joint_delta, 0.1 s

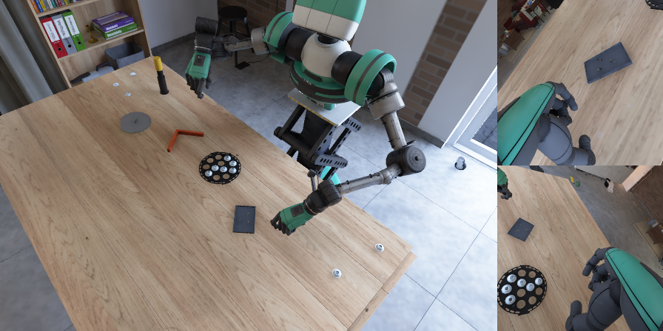R joints 69 49 -29 114 73 -97 16, 490 -181 1094, 0 0 -100, 84 53 0, 26, tips 16 18 107, 17 76 108, 6 44 74, -10 40 66, -21 39 60. L joints 26 54 -19 100 65 -61 -15, 531 299 818, 0 0 -100, -85 53 0, 26, tips 17 -18 107, 17 -75 108, 6 -44 74, -10 -40 66, -22 -38 60. Torso joints 230. Base. Camera 1018 608 1774, -45 -48 -75, -73 68 1

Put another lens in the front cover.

R500500500500500500500501t500499500m500500500l500500500 L474537539458569512424500t500500500i500500500m500500500r500500500l500500500 B500500500
